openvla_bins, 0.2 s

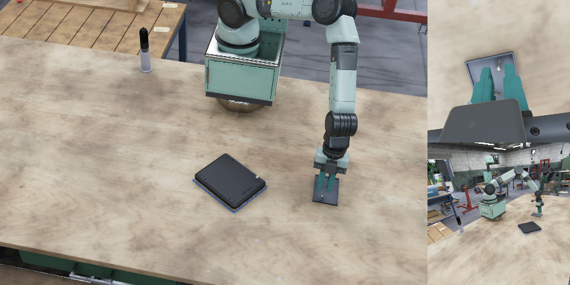R 338 134 1590, -10 83 54, -97 -21 15, 16. Camera 1249, 3 -72 -69

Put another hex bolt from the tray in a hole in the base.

128 131 131 111 130 144 38
